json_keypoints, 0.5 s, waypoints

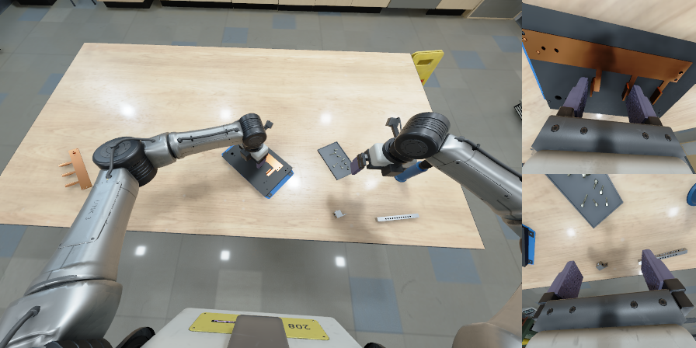R 439 -320 158, 0 0 -100, 0 -100 0, 94. L 515 45 40, 0 0 -100, -66 -75 0, 62. Base. Camera 216 3 642, 36 2 -93, 5 -100 0
{"right": {"points": [438.9, -319.4, 278.4, 438.9, -262.7, 158.3, 439.0, -376.7, 158.6]}, "left": {"points": [516.1, 45.2, 160.1, 488.6, 14.4, 40.2, 542.4, 76.1, 40.0]}, "base": [0.0, 0.0, 0.000]}

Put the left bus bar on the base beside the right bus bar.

{"right": {"points": [439.1, -319.5, 278.4, 439.3, -262.8, 158.3, 439.3, -376.8, 158.5]}, "left": {"points": [507.6, 97.3, 191.2, 483.2, 54.3, 71.0, 531.2, 141.9, 71.4]}}
